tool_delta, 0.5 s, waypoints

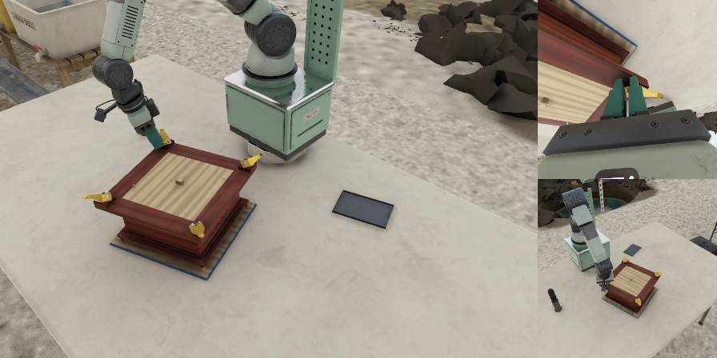R -298 660 944, 28 95 11, -37 0 93, 11. Camera 1583, 0 64 77, 100 0 0

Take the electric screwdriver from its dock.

R498500493500500500500
